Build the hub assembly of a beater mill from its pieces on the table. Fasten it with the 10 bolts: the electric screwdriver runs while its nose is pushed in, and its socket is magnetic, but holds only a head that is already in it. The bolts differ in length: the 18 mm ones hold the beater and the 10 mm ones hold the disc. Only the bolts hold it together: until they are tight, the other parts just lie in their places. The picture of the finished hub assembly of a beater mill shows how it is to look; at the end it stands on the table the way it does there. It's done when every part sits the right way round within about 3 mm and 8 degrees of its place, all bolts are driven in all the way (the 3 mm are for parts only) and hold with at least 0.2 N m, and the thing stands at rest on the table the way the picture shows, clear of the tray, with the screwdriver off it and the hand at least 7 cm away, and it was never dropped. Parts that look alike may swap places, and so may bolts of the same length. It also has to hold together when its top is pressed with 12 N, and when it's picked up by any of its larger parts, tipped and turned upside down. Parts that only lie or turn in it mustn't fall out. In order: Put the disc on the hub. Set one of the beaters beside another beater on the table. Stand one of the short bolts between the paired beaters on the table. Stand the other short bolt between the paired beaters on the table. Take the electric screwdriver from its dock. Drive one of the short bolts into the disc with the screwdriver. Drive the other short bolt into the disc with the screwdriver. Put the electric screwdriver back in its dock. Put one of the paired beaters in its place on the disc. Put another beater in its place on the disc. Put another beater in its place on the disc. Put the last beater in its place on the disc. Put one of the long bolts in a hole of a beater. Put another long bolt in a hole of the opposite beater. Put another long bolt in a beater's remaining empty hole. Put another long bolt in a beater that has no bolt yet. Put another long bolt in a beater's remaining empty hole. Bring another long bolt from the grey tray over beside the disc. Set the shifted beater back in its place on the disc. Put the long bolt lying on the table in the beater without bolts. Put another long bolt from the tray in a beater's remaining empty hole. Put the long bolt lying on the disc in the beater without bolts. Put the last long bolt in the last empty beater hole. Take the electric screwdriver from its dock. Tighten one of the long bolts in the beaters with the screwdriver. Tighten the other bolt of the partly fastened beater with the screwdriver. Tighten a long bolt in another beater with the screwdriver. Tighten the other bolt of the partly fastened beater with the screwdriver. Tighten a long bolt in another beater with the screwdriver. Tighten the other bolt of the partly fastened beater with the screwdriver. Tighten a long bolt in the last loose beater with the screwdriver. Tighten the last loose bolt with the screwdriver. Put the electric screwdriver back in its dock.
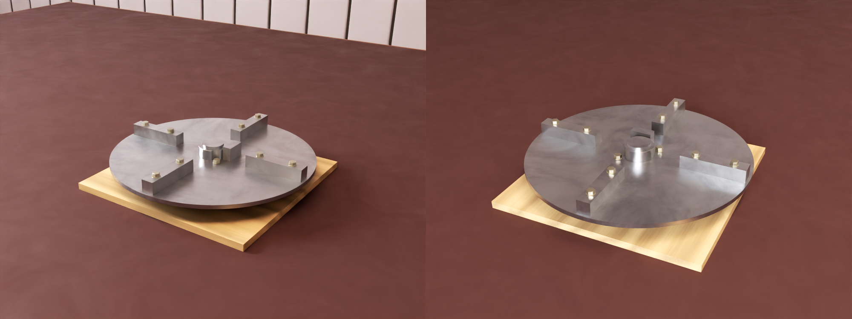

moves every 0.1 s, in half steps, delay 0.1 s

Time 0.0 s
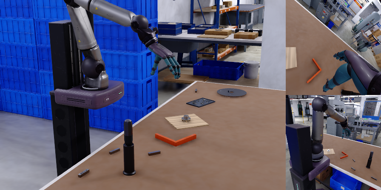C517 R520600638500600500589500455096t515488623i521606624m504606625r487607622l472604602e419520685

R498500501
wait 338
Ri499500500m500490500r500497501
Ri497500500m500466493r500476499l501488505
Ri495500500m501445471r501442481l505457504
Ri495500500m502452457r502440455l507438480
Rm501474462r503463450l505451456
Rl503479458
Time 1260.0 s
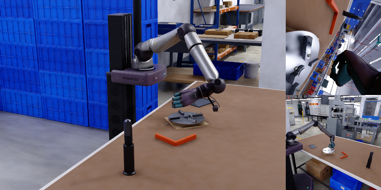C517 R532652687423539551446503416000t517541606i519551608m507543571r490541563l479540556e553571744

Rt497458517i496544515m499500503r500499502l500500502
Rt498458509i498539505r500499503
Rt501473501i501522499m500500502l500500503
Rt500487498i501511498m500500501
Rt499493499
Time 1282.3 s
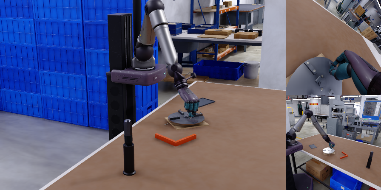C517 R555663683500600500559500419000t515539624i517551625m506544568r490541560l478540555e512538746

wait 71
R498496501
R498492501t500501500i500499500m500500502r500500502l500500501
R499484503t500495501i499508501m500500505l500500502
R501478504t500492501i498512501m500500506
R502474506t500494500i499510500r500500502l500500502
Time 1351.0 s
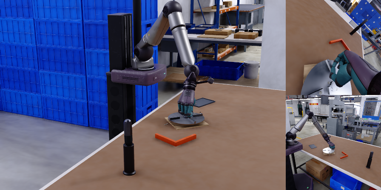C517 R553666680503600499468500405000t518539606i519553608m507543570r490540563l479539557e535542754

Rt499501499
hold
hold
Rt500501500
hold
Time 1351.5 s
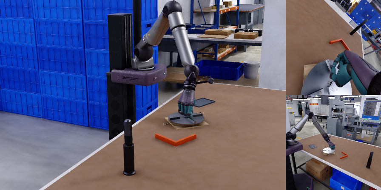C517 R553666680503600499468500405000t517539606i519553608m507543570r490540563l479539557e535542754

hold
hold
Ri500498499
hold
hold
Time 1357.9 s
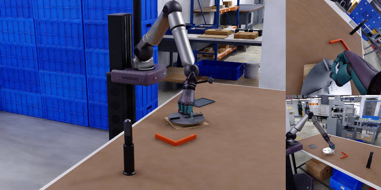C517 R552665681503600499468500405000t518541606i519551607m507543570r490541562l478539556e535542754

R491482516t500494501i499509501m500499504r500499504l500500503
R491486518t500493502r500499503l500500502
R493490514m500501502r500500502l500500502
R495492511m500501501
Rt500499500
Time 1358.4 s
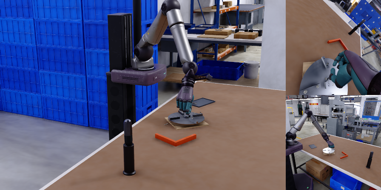C517 R551662684503600499468500405001t518535607i518559608m506543574r490540566l479539559e533539757

hold
R498498501
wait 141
R502500496
R509504492
R518508483
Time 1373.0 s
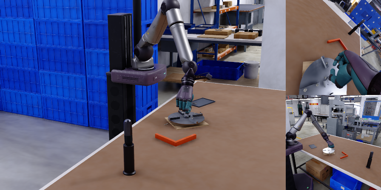C517 R551662684503600499468500405002t518534607i518560608m506544574r490540566l479539560e533538757

R522510478
R519510478
R512512485
R507510493
R503510498
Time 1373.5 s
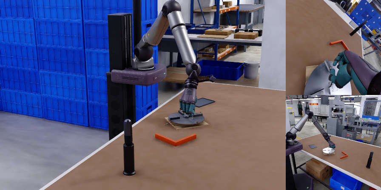C517 R555664680502600499468500405002t518534607i518560608m506544574r490540566l479539560e534542754

R500508500
hold
R498502501
hold
hold
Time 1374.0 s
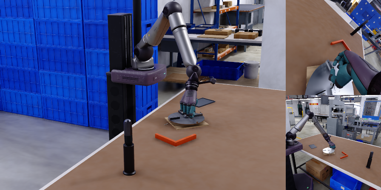C517 R555666679503600499468500405002t518534607i518560608m506544574r490540566l479539560e535543753

hold
Rt500503499i500498499m500500499r500500499l500500499
Rt501507497i501494498m500500497r500500497l500500497
Rt501510495i502492496l501500497
Ri501493496m500500497r500500497
Rt499496502i499503502m500500503r500500502l500500502
Rr500500502l500500502
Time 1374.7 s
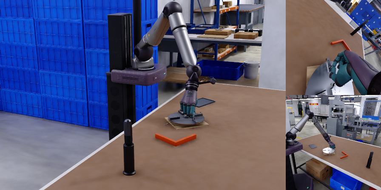C517 R555666679503600499468500405000t518541603i520554605m507544571r490540563l479539557e536543753

Rm500500502
Rt500498501m500500501r500500501l500500501
hold
hold
hold
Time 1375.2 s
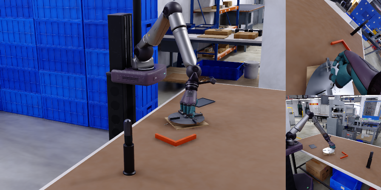C517 R555666679503600499468500405000t517535606i518558608m507543574r490540566l479539559e536543753

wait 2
Rt500505500i501495500
hold
Rt500505500i501495500
Rt500503500i500496500
Rt500503500
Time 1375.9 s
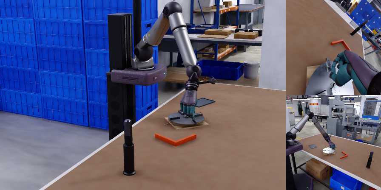C517 R555666679503600499468500405000t518540607i519553609m507543574r490540566l479539559e536543753

Rt500500499i500498499m500500499r500500499l500500499
Rt500501499i500497498m500500498r500500498
Rm500500497l500500498
Rt500502499r500500498
R497498502m500500498
Rl500500499
R497496502
hold
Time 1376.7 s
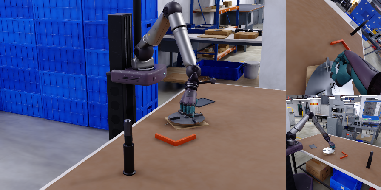C517 R555666679503600499468500405000t517540606i519552608m507543571r490540563l479539557e536543753

hold
hold
R501496502
hold
hold
hold
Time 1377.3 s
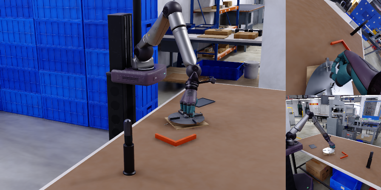C517 R555665680503600499468500405000t517540606i519552608m507543571r490540563l479539557e535543753

R500496500
hold
hold
R498496501
hold
R498496501
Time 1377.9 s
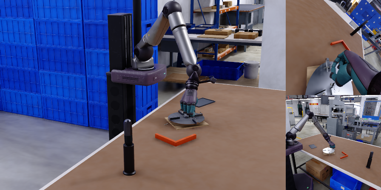C517 R555665679503600499468500405000t517540606i519552608m507543571r490540563l479539557e535542753

hold
R497496502
hold
R498496501
R498496501
hold
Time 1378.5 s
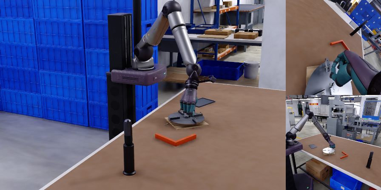C517 R555664679503600499468500405000t517540606i519552608m507543571r490540563l479539557e534542753

R498496501
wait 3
R498496501
hold
hold
R498498501
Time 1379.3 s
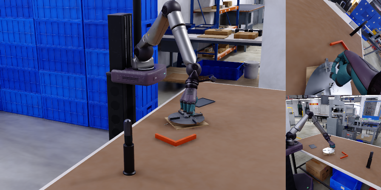C517 R555664679503600499468500405000t517540606i519552608m507543571r490540563l479539557e534542754

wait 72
R498496501
R498490501
R499482503
R499470503
R498464501
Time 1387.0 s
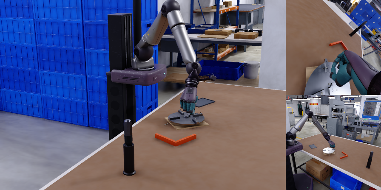C517 R555662680503600499468500405000t517540606i519552608m507543571r490540563l479539557e533541754

R497468499
R498476501
hold
hold
hold
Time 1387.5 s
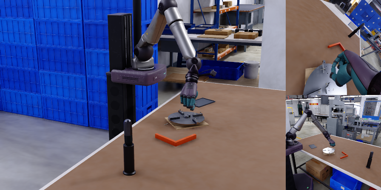C517 R555656680503600499468500405000t517540606i519552608m507543571r490540563l479539557e530538756

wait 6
Rt501500501i500500502
Rt501491510i498512512
Rt500473518i495533518m499500502r500500501
Rt498460516i496547512r500500502l500500501
Rt497459506i499536503m500500503l500500502
Rt499477500r500500502l500500503
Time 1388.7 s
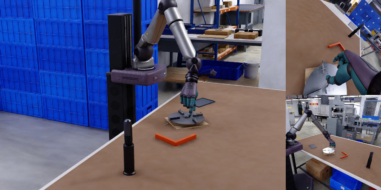C517 R555656680503600499468500405045t517507626i514592626m506543572r490540564l479539557e529538756

Rt499487498i501508498
hold
hold
Rt500499500
Ri500501500
hold
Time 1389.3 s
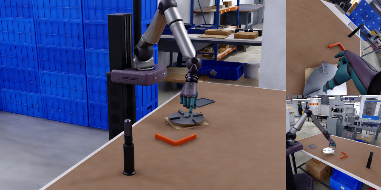C517 R555656680503600499468500405071t515488623i515605624m506543574r490540566l479539560e529538756

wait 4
Ri500499500
R500494500
R500490500500496500500t500503501i500498501
R504482499500488500500t500504501i500496500
R507476500502478499500t500506501i500496500
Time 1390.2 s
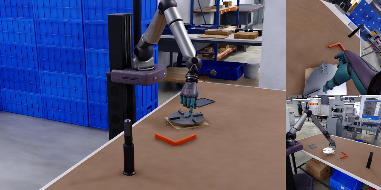C517 R555656679503600499468500405069t515488623i515601625m506543574r490540566l479539560e529537756

R511474502503470501500t500506500i500494500
R514478503503464501500t500508500i500492500
R514484503501460502500t500512500i500494500
R514492503501460502500t500508500i500494500
R514498503499460503500t500506500i500494500
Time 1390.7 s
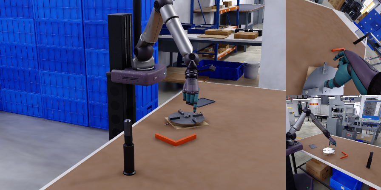C517 R558651680502600501490501400052t515500624i515591625m506543574r490540566l479539560e523534756

R514502503498460501500i500497500
R512506504498462501500t500515500i500486500m500500499r500500499l500500498
R511512505498468501500t501527497i501475497m500500497r500500497e504504495
R505514504498478501500t500499500i500501500m500500499r500500499l500500499
R505514504497488499500m500500502r500500501l500500501
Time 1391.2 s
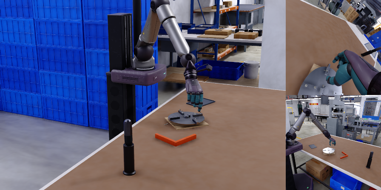C517 R561652680500600501520501402025t515519624i516574625m506543573r490540565l479539558e519534755

Rt499485501i499515501r500500502
R498504501500498500500
hold
hold
hold
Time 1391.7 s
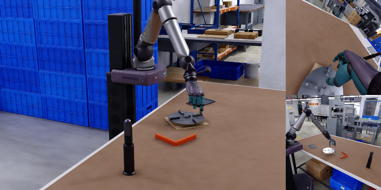C517 R561654680499600500525500403040t515508624i515585625m506543575r490540566l479539559e522535755

hold
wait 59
R496506498
R494514494
R488528486
R485538481
